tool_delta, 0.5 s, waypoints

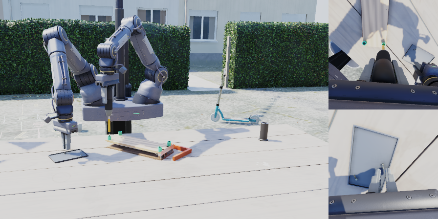R -427 502 1351, 0 100 1, -82 0 57, 10. L -254 307 1452, 1 100 1, -52 1 -85, 36. Base. Camera 538, 0 23 97, 100 -2 0

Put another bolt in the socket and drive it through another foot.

R500500500500500500499 L501501503500500500484 B500500500
